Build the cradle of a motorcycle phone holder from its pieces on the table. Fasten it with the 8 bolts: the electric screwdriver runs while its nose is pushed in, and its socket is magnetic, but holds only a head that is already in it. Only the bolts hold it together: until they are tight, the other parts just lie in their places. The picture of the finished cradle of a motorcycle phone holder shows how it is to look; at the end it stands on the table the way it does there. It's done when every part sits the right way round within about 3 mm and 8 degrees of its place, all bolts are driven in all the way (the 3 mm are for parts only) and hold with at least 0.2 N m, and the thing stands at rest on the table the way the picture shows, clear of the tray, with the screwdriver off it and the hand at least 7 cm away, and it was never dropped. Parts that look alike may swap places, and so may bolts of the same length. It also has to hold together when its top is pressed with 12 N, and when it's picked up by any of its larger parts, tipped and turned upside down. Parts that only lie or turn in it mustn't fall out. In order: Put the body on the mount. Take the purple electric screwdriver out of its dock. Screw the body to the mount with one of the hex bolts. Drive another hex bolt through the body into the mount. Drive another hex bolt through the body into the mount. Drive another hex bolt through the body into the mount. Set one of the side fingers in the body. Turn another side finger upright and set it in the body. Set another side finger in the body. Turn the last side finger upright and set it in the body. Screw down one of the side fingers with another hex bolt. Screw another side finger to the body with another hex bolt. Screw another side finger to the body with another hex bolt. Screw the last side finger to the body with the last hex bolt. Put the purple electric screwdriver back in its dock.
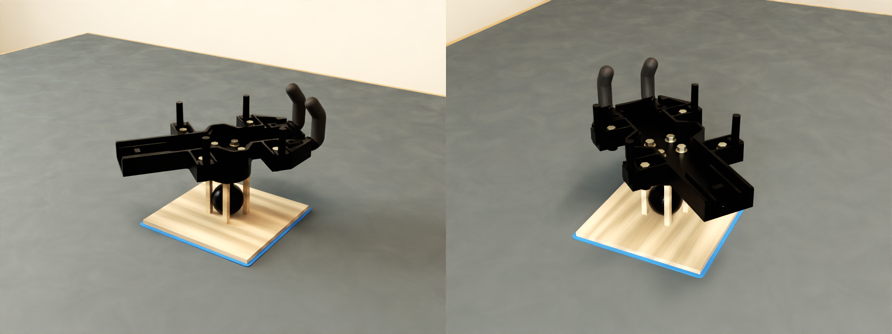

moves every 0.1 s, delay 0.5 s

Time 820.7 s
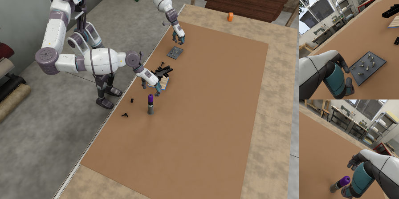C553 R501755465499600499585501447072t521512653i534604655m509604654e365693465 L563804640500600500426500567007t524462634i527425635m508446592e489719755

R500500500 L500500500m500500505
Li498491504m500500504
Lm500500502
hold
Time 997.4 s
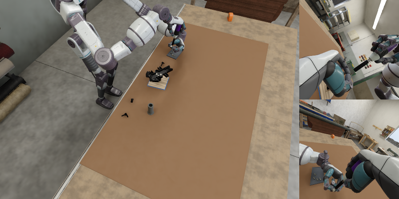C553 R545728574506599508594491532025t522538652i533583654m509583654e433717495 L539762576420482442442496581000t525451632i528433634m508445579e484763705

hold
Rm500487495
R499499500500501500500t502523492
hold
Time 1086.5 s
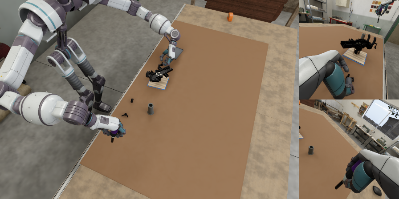C553 R454732378501600500600499501025t522537652i533582654m509583653e322697409 L525807583440577480460493592010t524463633i526420635m509446593e463740682

L503494502512488481500
L501498502511490485500
L501498502508492489500
L501498502505495492500
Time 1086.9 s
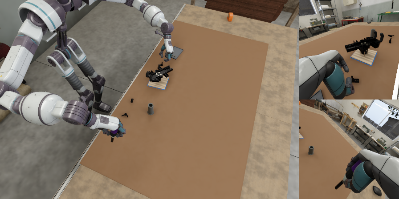C553 R454732378501600500600499501025t522537652i533582654m509583653e322697409 L528800585471594483443497582010t524463633i526420635m509446593e457728699

L500500501503498496500
hold
hold
hold
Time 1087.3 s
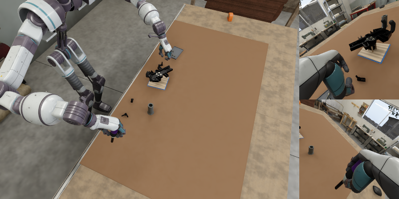C553 R454732378501600500600499501025t522537652i533582654m509583653e322696409 L530798587495600496431499572010t524463633i526420635m509446593e456721704

hold
L500500500
hold
hold
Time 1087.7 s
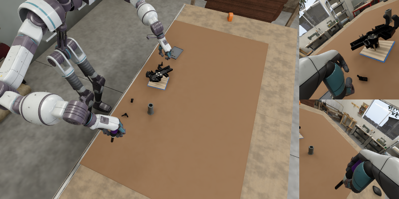C553 R454732378501600500600499501025t522537652i533582654m509583653e322696409 L530798587500600500428500570010t524463633i526420635m509446593e456722704

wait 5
L499502500
L498504499
L496508497500501500500
L494513494500502500500
L492517493500503500500t500501500
L492519493500503500500t500499500i500502500m500500499
L494517495t500496499i500504499m500500496
L496514497499501500500t501493498i501506498
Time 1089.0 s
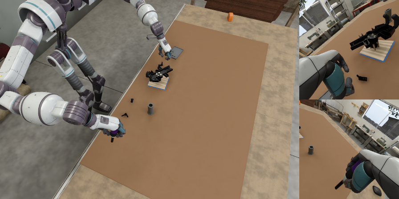C553 R454732378501600500600499501025t522537652i533582654m509583653e322696409 L530798587500600500428500570010t524463633i526420635m509446593e455723703

L498510499t501494498i501505498m500500496
L499507500t500496499i500504499m500500496
Rm499487495 L499504500t499504502i499496502m500500503
L500502499m500500503
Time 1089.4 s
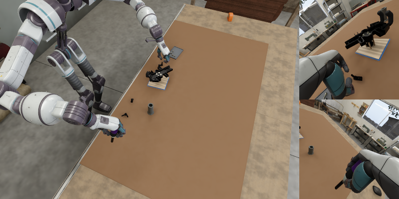C553 R454732378501600500600499501025t522537652i533582654m509583653e322696409 L527805584500600500431500572010t524463633i526421635m509446593e455726702

Li499496502
L500500500m500500503
Lt500498500
Lt500496499i500502499m500500501
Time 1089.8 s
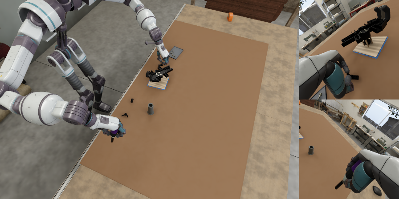C553 R454732378501600500600499501025t522537652i533582654m509583653e322696409 L526809584500600499432500573000t525457631i527427633m509446588e455729701

Lt501493498i501505498m500500497
Lt501493497i501507497m500501496
Li501505498m500500496
Lt500496499m500500496
Li500502500m500500496
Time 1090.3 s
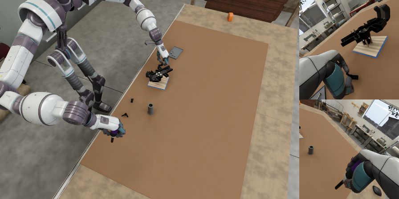C553 R454732378501600500600499501025t522537652i533582654m509583653e322696409 L526810583500600499432500573006t524460633i526422635m509446593e454729701

Lt500497500i500503500m500500496
Lt500497499m500500496
Lt501496499i501504499m500500496
Lm500500496
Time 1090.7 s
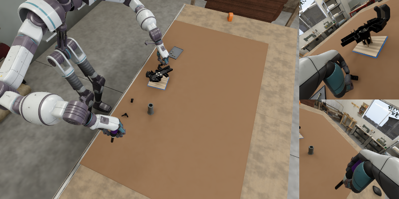C553 R454732378501600500600499501025t522537652i533582654m509583653e322696409 L526810583500600499432500573000t525453630i527428633m509446588e454729701

Lt501496499i501504498m500499497
Lt500496499i500505498
Lm500498499
L500499500t501495499m500499499
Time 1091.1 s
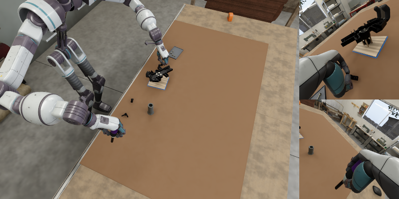C553 R454732378501600500600499501025t522537652i533582654m509583653e322696409 L526810583500600499432500573000t524452631i527429634m509446583e454729701

L500497500
L500494500t501495498i501505498e503494501
L500489500t501495498
L499489500
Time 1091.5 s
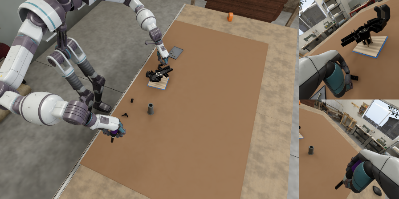C553 R454732378501600500600499501025t522537652i533582654m509583653e322696409 L526810583500600499432500573000t524452632i527429634m509445579e454729701

hold
L500499501
hold
hold
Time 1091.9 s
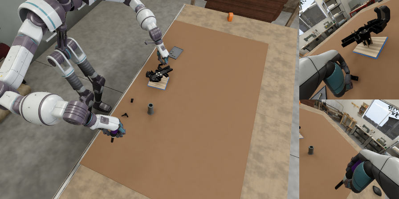C553 R454732378501600500600499501025t522537652i533582654m509583653e322696409 L526809583500600499432500573000t525452632i527429634m509444579e455728701

hold
Rm500488495
hold
hold
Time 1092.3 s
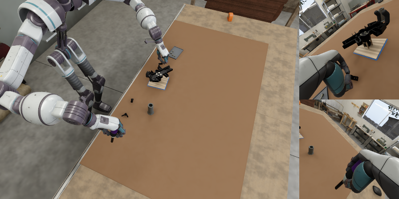C553 R454732378501600500600499501025t522537652i533582654m509583653e322696409 L526806583500600499432500573000t525452632i527429634m509444579e455726701

hold
L500497500t501496498i501504498
L500493499t501496499
L500485497500502500500t501497499
L499477494500503500500i500503499
L499466490500505500500
L499459487500507500500
L500455483500509500500
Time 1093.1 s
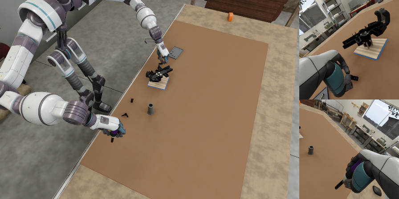C553 R454732378501600500600499501025t522537652i533582654m509583653e322696409 L526805583500600499432500573000t525452632i528429634m509444579e455726702

L500455481500509501500
L500456478500509501500
L500458475500510500500
L500466471500510500500
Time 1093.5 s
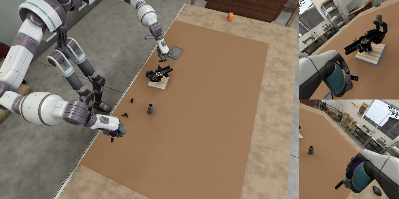C553 R454732378501600500600499501025t522537652i533582654m509583653e322696409 L526794580500600499436501577000t525452632i527429635m509444579e457723702

L500474467500510501500e521501474
L499485461500510501500
L500493456500510500500
L499499452500510500500
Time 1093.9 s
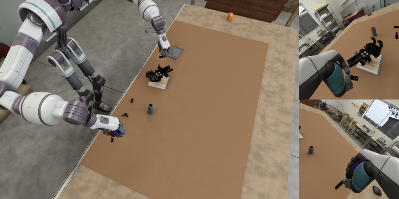C553 R454732378501600500600499501025t522537652i533582654m509583653e322696409 L526776572500600499446501584000t525452632i527429635m509444579e462720699

L500499450500511500500
L499500450500512500500
L499502451499514500500
L499505453499514500500
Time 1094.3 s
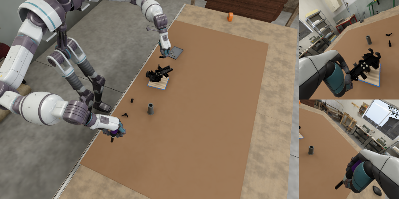C553 R454732378501600500600499501025t522537652i533582654m509583653e322696409 L525767558500600499459500591000t525452632i527429635m509444579e471720688

L499507453499514500500
L498514456500514500500e511506455
L498519460500513500500
L499524469500510499500
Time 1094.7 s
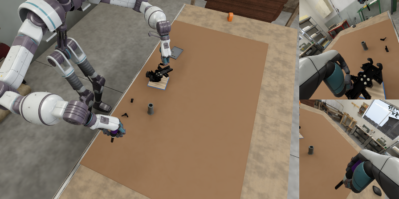C553 R454732378500600500600500501025t522537652i533582654m509583653e322696409 L525767537499600500475500597000t525452632i527429635m509444579e479726669

L498525477499508499500
L498523488499505500500
Ri499490497 L498521496
L499516501
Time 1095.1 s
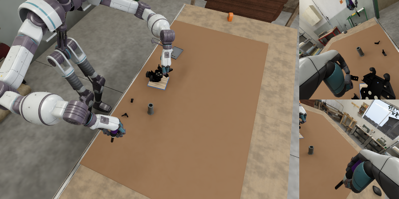C553 R454732378500600500600500501025t522537652i533582654m509583653e322696409 L525771518499600500495500600000t525452632i527429635m509444579e484729650

L499513502500500499500
hold
L499502500
L500500500
